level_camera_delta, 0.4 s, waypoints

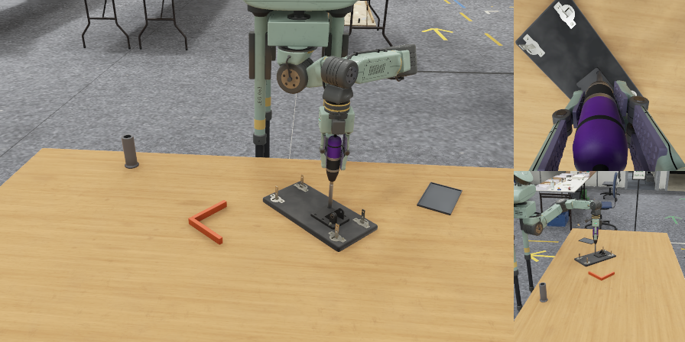R 199 615 1128, 1 100 1, 100 -1 0, 36. Base. Camera 788, 0 50 87, 100 1 0

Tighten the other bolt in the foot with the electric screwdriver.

R500496500500500500485 B500500500
